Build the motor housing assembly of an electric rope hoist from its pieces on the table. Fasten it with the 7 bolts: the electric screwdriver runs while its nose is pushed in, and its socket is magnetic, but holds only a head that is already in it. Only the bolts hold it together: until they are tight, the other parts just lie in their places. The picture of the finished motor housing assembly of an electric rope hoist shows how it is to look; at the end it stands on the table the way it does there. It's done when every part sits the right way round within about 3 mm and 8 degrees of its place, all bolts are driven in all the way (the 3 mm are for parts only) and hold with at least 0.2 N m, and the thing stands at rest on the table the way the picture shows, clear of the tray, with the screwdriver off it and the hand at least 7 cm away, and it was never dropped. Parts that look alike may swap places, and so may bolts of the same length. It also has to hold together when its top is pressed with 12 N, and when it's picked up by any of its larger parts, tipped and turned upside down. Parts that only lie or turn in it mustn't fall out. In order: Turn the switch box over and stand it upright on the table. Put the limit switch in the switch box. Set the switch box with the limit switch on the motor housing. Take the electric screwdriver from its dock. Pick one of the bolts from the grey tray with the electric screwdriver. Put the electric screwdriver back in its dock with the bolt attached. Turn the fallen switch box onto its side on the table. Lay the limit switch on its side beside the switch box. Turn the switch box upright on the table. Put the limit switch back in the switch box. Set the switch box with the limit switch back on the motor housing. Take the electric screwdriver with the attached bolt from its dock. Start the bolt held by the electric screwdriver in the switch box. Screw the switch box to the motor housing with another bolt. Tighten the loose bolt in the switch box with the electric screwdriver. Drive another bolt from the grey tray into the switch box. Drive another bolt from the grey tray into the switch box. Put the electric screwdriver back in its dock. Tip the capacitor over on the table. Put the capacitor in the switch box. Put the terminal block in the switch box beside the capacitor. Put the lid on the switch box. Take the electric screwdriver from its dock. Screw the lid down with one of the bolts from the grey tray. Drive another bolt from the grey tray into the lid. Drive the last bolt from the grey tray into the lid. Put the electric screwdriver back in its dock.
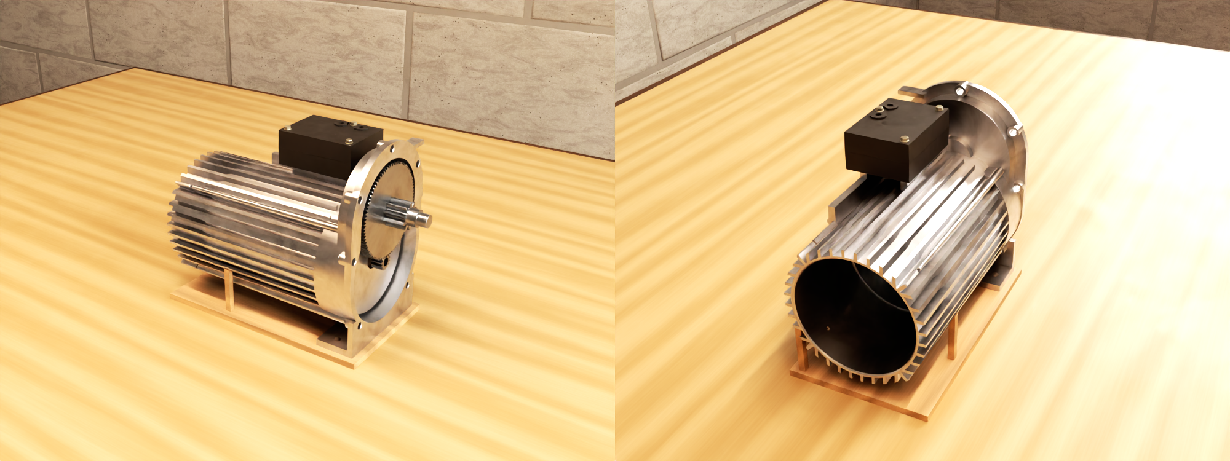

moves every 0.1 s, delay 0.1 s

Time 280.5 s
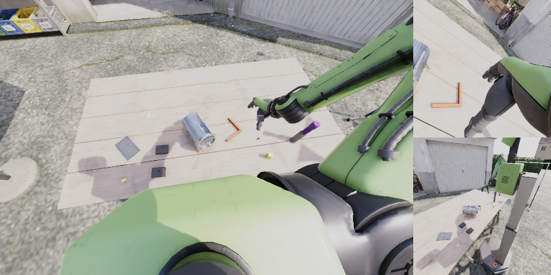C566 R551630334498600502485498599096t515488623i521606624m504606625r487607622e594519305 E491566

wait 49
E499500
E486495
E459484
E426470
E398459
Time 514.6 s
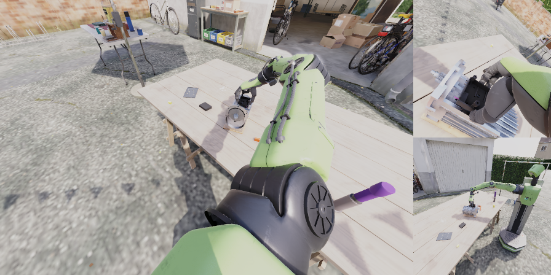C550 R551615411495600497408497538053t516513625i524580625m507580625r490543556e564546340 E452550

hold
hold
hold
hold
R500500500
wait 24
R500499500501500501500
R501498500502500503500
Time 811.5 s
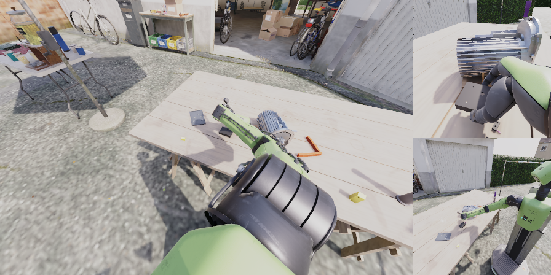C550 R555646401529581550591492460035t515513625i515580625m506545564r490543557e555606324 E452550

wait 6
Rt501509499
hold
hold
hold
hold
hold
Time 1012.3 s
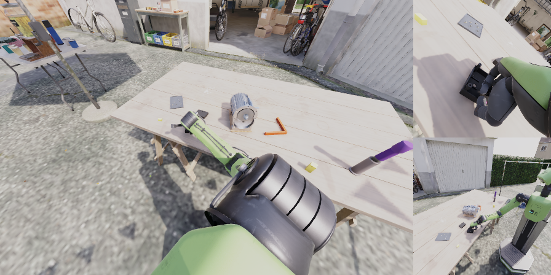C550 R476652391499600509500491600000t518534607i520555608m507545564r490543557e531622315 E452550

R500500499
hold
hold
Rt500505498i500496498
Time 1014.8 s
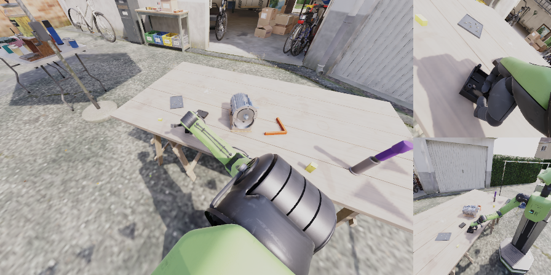C550 R475651391499600509500491600004t518533606i518561608m507544574r490541566e531622315 E452550

R502483500501501499500
R504482500501501499500
R507484500502502498500
R510488499
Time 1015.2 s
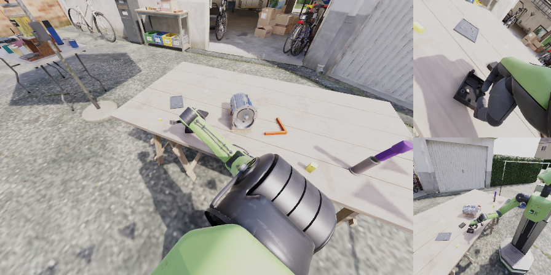C550 R477644391500599510501490599006t517532606i518562608m507544574r490541566e531620317 E452550

R508494499501501498500
hold
R500500500
hold
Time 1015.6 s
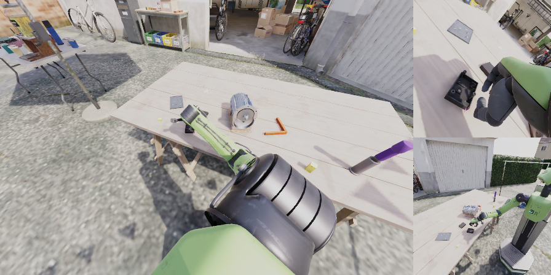C550 R479641391502599512502488599006t517532606i518562608m507544574r490541566e533619317 E452550

hold
Ri500499501
Rt500504496i499500507
Rt501509488i499491514
Rt503510482i499491515
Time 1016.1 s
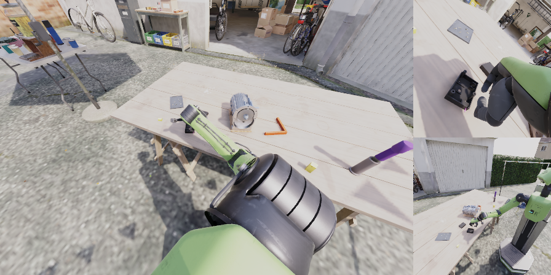C550 R480641391502599512502488599003t517535604i517562614m507544574r490541566e533619318 E452550

Rt503507483i500489507
Rt502504489
Rt501502493
Rt500501495i501496499
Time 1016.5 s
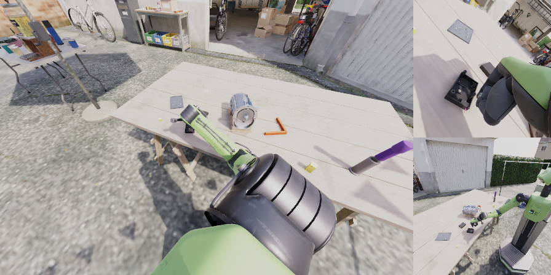C550 R479641391502599512502488599000t521544584i517550625m507544574r490541566e533619317 E452550

Rt500500497i501496499
hold
Ri500501500
hold
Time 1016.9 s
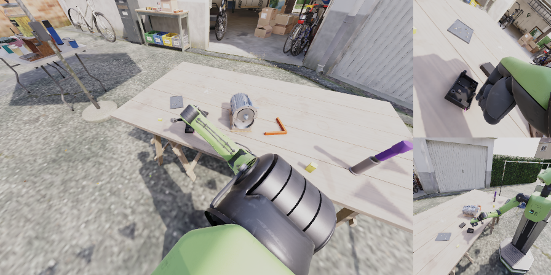C550 R479641391502599512502488599000t521544581i518546624m507544574r490541566e533619317 E452550

Ri499501501
hold
hold
hold
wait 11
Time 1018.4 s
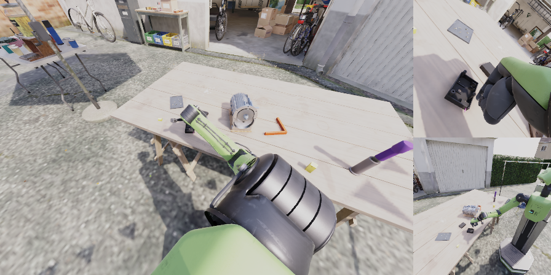C550 R479641391502599512502488599000t521544581i517548624m507544574r490541566e533619317 E452550

hold
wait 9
R499500499
R496502499500500501500
R494504498499499501500
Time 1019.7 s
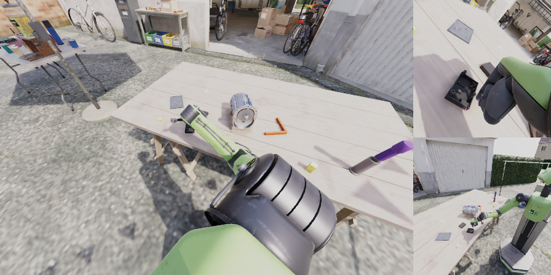C550 R479641391502599512502488599000t521544581i517548624m507544574r490541566e533619317 E452550

R495506498499499501500
R496508499
R498512499499500501500
R499512499
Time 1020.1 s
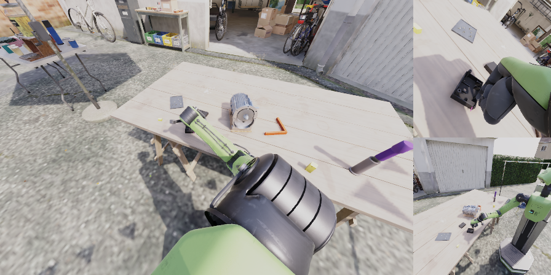C550 R477644390500599511501489599000t521544581i517548624m507544574r490541566e532620316 E452550

hold
hold
hold
hold
hold
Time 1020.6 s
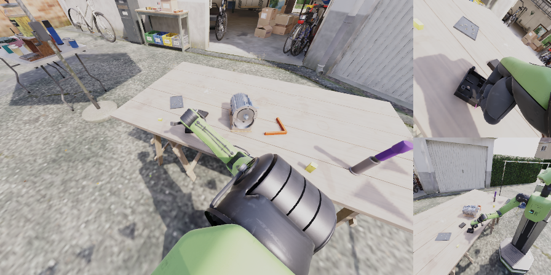C550 R477647390500600510501490600000t521544581i517548624m507544574r490541566e532621315 E452550

hold
R500501500
R500503500500499500500
R500504499
R500504499
R500503499
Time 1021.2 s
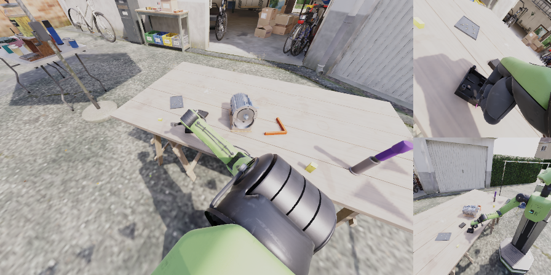C550 R477648390500600510500490600000t521544581i517548624m507544574r490541566e532621315 E452550

R500502500
R500502500
Ri500501500
R500501499
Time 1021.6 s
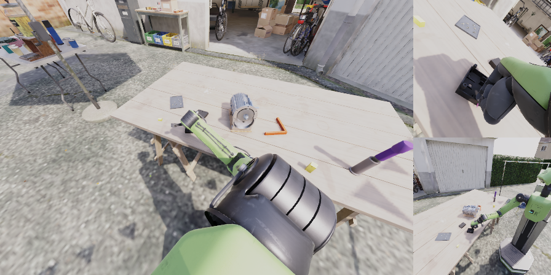C550 R477649390500600510500490600000t521544581i517548624m507544574r490541566e533621315 E452550

Ri500502501
Ri499503501
R500501500i500501501
Ri500497499
